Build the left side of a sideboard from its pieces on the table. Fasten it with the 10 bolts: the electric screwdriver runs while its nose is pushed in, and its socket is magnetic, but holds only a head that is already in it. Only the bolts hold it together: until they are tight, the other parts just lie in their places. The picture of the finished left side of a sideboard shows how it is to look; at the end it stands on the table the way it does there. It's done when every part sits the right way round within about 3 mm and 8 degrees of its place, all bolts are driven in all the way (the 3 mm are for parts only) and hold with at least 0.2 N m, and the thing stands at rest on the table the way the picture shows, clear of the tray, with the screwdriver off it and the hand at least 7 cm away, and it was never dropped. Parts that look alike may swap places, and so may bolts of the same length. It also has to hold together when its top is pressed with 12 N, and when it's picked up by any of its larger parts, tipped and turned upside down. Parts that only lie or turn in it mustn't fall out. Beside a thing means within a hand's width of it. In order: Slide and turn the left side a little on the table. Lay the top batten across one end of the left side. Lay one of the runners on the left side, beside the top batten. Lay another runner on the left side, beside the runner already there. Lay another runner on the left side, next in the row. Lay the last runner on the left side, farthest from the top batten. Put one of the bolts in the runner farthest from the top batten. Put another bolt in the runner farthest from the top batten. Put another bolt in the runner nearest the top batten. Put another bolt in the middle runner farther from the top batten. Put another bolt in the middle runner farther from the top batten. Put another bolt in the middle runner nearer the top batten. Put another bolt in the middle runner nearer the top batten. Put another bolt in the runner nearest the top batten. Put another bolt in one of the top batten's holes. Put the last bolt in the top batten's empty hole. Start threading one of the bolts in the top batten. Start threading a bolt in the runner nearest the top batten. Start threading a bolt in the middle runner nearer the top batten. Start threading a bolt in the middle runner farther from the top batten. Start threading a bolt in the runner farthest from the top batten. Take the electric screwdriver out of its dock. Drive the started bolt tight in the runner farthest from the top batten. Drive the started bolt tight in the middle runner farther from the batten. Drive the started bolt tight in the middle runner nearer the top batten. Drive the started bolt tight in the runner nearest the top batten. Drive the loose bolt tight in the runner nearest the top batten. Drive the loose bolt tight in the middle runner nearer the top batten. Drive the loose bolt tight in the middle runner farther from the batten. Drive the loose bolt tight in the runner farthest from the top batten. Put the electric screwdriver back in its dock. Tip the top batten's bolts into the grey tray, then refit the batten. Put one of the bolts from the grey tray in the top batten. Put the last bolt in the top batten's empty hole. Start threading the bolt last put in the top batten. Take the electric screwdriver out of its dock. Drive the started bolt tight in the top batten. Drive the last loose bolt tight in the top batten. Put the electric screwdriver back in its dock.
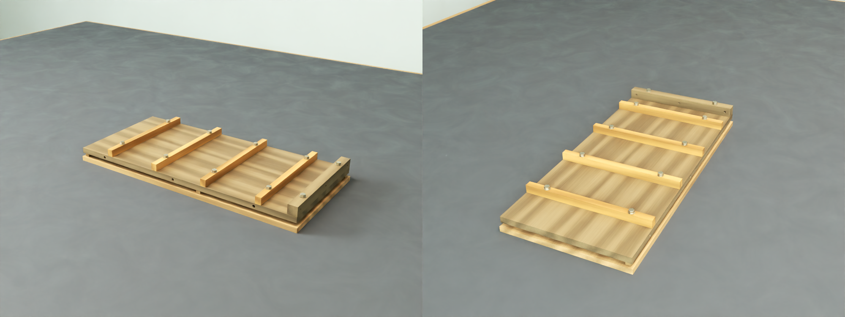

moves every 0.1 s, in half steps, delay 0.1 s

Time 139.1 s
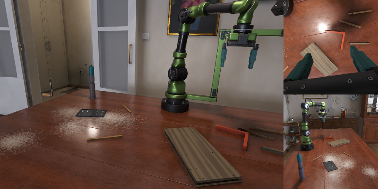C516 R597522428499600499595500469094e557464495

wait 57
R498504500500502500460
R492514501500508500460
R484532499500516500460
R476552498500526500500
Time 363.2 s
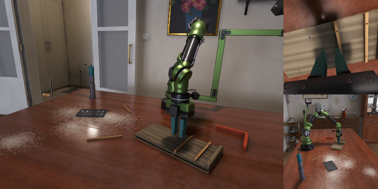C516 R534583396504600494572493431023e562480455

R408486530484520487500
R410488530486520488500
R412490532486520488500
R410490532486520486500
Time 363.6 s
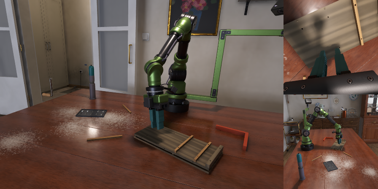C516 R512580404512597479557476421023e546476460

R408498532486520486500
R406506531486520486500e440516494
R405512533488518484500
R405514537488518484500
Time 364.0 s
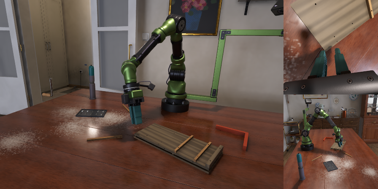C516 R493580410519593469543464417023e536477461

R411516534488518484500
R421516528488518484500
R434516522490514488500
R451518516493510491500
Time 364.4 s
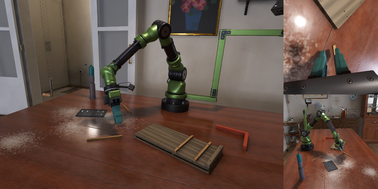C516 R475584417525587458526452416023e520484460

R470516509
R485512504498502498500
R496508499500502500500
hold
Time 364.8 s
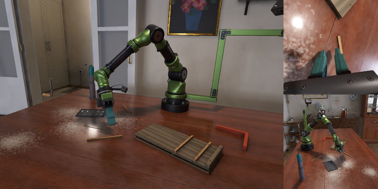C516 R469587419527585455522449417023e512490460

R500500500
hold
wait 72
R500496500502500500500
R500488500508500503500
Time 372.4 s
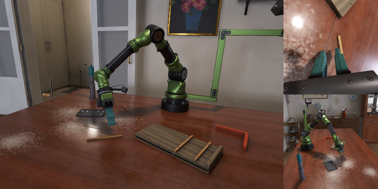C516 R469587419527586456521450416023e513489460

R501476496518500511500
R499464492531500519500
R501460480541500523500
R502462462550500528500
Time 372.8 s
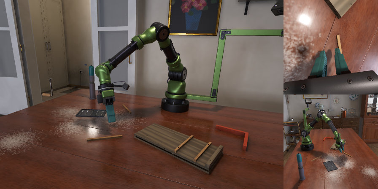C516 R469581417517594472526468409023e523486455

R503474444554502531500e569540424
R505490430555502533500
R505510430555500533500
R505528444552500531500
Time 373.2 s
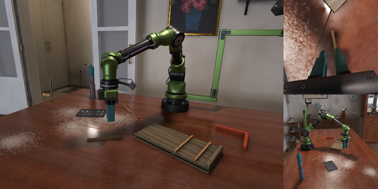C516 R470576404493599512527513405023e535500438

R502540464544502527500
R499546480535500522500
R499542492522500514500
R498530500511500506500
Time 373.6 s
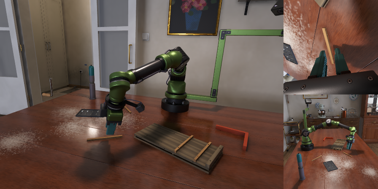C516 R470585397475588541521546414023e536520429

R500516502504500503500
R500506502
hold
hold
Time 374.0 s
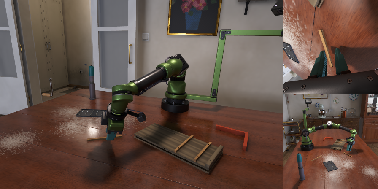C516 R470588398474586544520549415023e536521428

hold
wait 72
R500492500496500497500
R498482502493500495500
R488472502487500492500
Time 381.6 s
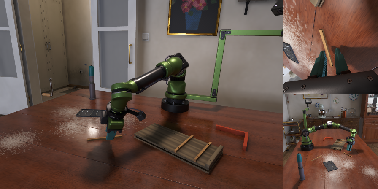C516 R470586398475587542521547414023e536519429

R475464502480500489500
R454470507474500486500
R440480508470500483500
R432496507470500483500
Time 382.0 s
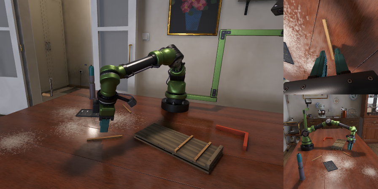C516 R460580399485596525525528407023e527511435

R433514503470500483500
R447532504472500483500
R467542503476500486500
R484548501483500491500
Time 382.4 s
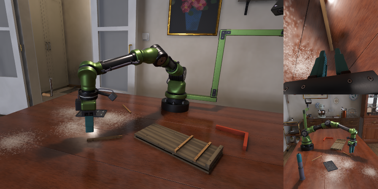C516 R449585400498600504527505404023e513513441

R494546501488500496500
R500538500
R500528500
R500520500
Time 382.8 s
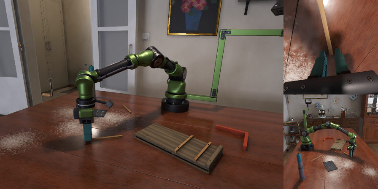C516 R448594400499600499527500404023e511516441

R500512500
hold
hold
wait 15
R500502500500500498496
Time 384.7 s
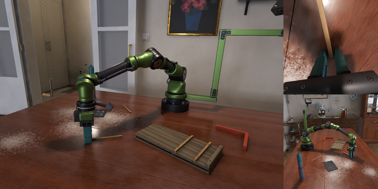C516 R448595400499600500527500404023e511516441

hold
hold
hold
hold
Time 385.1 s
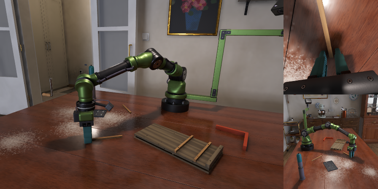C516 R448595400500600500527500404019e511517441

R500502498498500500496
hold
R502502498500500500496
hold
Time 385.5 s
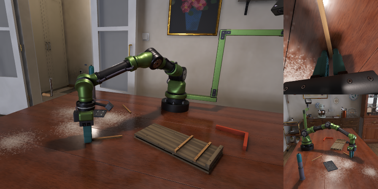C516 R448595400500600500527500404012e511516441

R500502498500500500497
hold
R500502500498500500497
hold
